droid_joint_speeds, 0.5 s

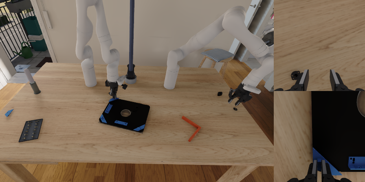R joints 42 27 -7 132 9 21 19, 264 -108 59, 0 0 -100, 97 -26 0, 7. L joints -38 42 30 91 -27 63 96, 341 705 106, 1 -16 -99, -29 -94 15, 39. Camera 1072 28 783, -77 2 -64, 0 100 4

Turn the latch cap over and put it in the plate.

[0.00, 0.01, 0.00, 0.00, 0.00, -0.01, 0.00, 1.00, -0.08, 0.21, 0.03, 0.04, -0.11, -0.43, 0.02, 0.54]
